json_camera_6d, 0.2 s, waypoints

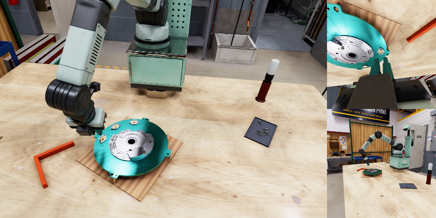R -217 68 675, -1 43 90, -100 -4 0, 12. Camera 600, 3 -78 -62
{"arm": {"position": [-0.217, 0.068, 0.675], "rotation": [-0.041, 0.901, -0.431, -0.999, -0.043, 0.005], "gripper": 0.012}}

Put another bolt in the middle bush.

{"arm": {"position": [-0.217, 0.027, 0.641], "rotation": [-0.040, 0.903, -0.428, -0.999, -0.041, 0.007], "gripper": 0.012}}
